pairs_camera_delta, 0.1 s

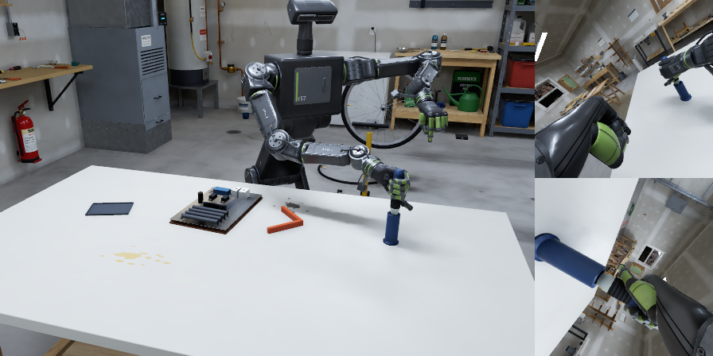R 379 69 1362, -12 58 -80, 99 9 -9, 0, tips 65 97 78, 21 31 70, 5 29 60, -11 28 55, -27 37 70. L 563 -135 1624, 4 100 3, -14 -2 99, 0, tips 21 -44 80, 17 -47 124, 6 -44 74, -10 -40 66, -22 -38 60. Base. Camera 1476, 0 -93 -36

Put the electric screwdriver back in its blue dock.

R: position x=+0 y=+2 z=+2 rotation rx=+0.2 ry=+0.0 rz=+0.0 grip=+1 thumb thumb_x=-1 thumb_y=-1 thumb_z=+2 index index_x=+0 index_y=+0 index_z=-4 middle middle_x=+0 middle_y=+2 middle_z=-1 ring ring_x=+0 ring_y=+0 ring_z=-2 little little_x=+0 little_y=+1 little_z=-3 | L: position x=+0 y=+0 z=+0 thumb thumb_x=+0 thumb_y=+0 thumb_z=+0 index index_x=+0 index_y=+0 index_z=+0 middle middle_x=+0 middle_y=+0 middle_z=+1 ring ring_x=+0 ring_y=+0 ring_z=+0 little little_x=+0 little_y=+0 little_z=+0 | base forward=+0 left=+0 turn_left=+0.0
